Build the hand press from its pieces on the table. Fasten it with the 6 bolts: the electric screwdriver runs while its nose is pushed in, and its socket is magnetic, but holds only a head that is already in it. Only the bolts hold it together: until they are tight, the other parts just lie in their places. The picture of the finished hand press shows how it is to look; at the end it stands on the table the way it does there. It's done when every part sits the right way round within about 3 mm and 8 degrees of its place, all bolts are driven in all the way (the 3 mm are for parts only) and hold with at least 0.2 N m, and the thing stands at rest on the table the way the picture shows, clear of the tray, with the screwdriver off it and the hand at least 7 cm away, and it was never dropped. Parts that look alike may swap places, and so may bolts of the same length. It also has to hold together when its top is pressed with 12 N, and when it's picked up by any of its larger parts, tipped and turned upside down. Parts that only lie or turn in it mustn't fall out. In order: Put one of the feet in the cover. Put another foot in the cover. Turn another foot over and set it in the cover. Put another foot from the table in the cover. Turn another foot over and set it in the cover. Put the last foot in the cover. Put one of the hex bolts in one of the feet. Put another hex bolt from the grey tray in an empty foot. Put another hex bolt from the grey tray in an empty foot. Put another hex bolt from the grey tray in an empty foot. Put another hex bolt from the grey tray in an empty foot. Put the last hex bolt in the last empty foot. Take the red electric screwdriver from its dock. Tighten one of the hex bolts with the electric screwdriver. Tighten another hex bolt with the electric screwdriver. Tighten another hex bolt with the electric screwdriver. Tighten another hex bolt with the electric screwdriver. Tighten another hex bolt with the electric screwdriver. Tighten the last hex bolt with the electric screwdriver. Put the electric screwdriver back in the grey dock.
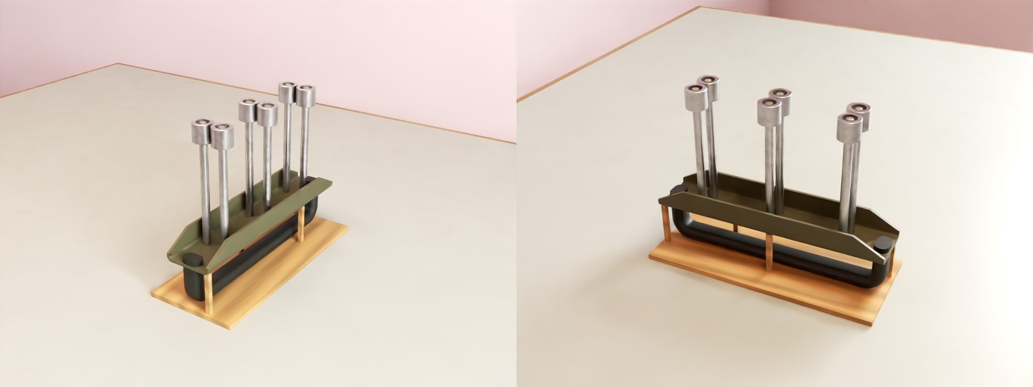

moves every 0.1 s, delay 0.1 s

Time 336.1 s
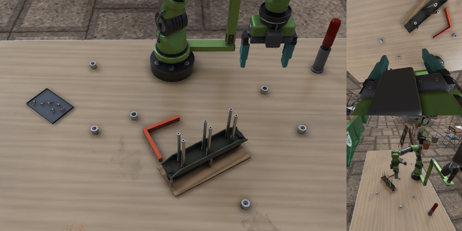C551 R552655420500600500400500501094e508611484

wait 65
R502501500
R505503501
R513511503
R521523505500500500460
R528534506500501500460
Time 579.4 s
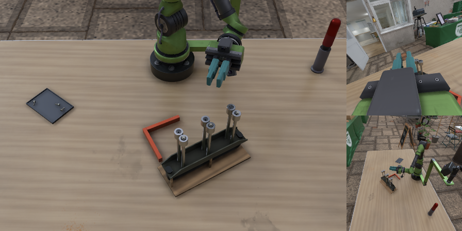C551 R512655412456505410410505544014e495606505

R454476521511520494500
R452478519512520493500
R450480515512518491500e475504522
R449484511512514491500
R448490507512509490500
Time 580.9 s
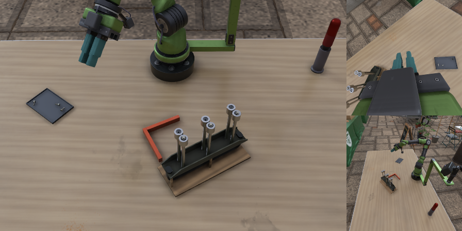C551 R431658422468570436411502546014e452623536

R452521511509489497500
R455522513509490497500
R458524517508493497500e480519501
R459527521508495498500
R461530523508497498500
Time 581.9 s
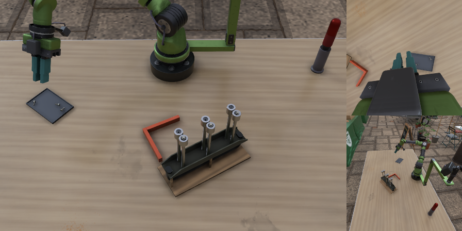C551 R393694441482588456408500538014e434641538

R493551514505507499500
R496552510504506499500e491514501
R498550507503505499500
R499545505501504499500
R499537504
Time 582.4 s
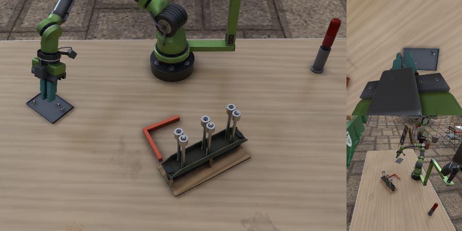C551 R392718445480590462412500547014e430648538

R501528502
R501518500
R501510500501500500500
R500504501
R500501500
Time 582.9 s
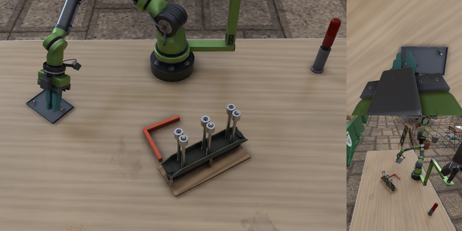C551 R392727446480591463412500547014e428651537

hold
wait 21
R500499500
R501498499500498500500
R502496499500494500500
R502496499500492500500
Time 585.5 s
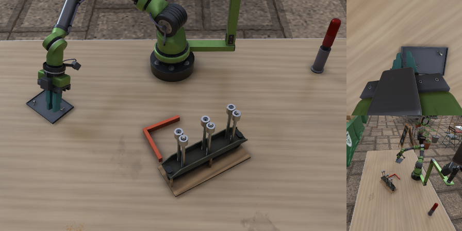C551 R392726445481591462410500543014e428651537

R501500499500494500500
R500504499
hold
R500501499
hold
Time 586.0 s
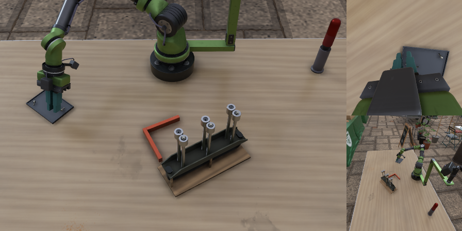C551 R393727445483591461408500539014e427652537

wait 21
R500499500
R500498501
R499497501500501500500
R500499501
R500502501
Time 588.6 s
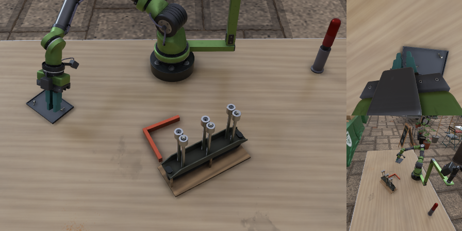C551 R393726445483591461408500539014e428652537

R500504500
hold
R500501500
hold
hold
hold
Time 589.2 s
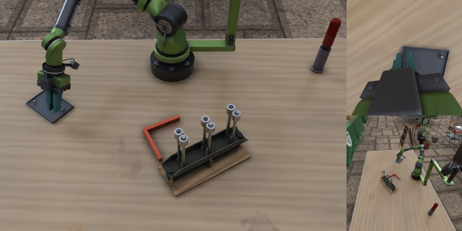C551 R393727445483591461408500539014e428652537

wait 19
R500499500
R500498499
R501497499499499500500
R501498500499498500500
R500502501
hold
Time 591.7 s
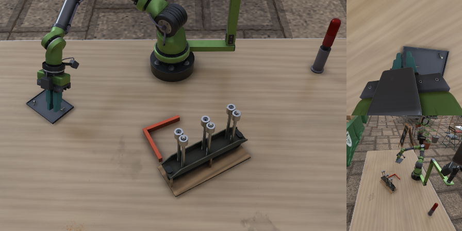C551 R393727445484590460407500538014e428652538

R500502500
hold
hold
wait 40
R501502503501501500503
R503506507502502499500
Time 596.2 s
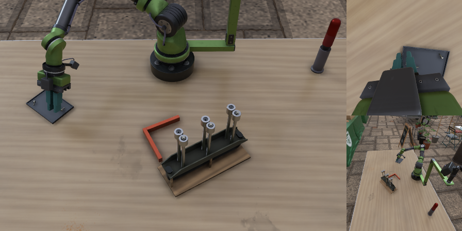C551 R393728446484591461408500539014e428652538

R504510510502502499500
R504512509501502499500
R502512506501502499495e499505503
R501510503502502499500
R500508501502502500500
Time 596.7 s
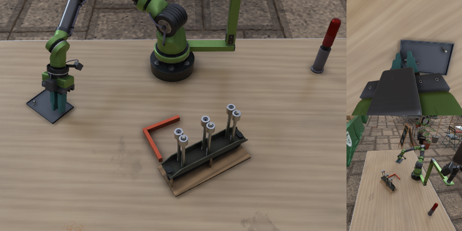C551 R394733449484592464409500542017e428654539

R499507501502503500505
R499506501502503499500
R499504500502502499500
R500504499501502499500
hold
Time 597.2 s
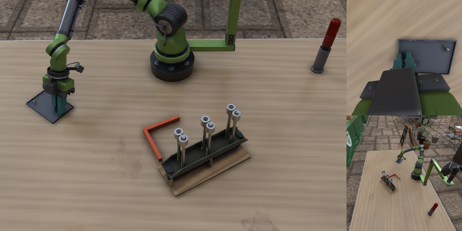C551 R394735449483593468411500546012e427653536

R500503500500500500500
R500503500500500500488
hold
hold
hold
hold
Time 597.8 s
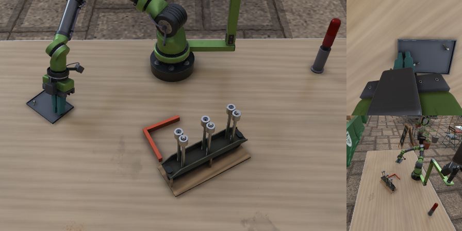C551 R394735450483593468411500546008e427653536

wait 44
R501502499
R501499499
R502493499
R504480499500499500500
R506467498500498500500
R511457499501496500500e513482506
R514451500501493499500
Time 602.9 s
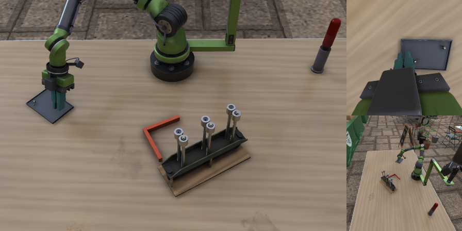C551 R397722449484593468410500544008e431647538

R514448501502490499500
R513446500502488499500
R513446499503488499500
R516448498504489498500e512482494
R521451493504492498500
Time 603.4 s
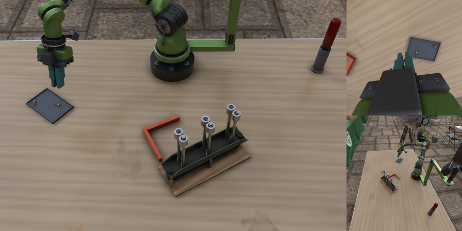C551 R404697449491595469404500527008e439636538

R527456487504496499500
R532463483504500499500
R536469482503503499500
R539475480503505499500e525473480
R541481478502507499500e536467476
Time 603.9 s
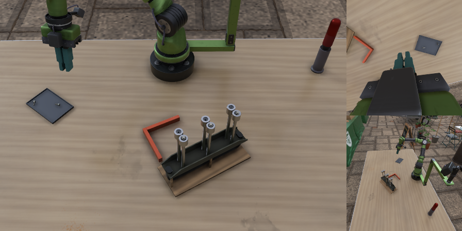C551 R422675441494597476403500526008e448623528

R544487475499508500500e544468477
R547492474497509501500e544474481
R547496475495509502500
R546497475492509503500
R547496475489509504500
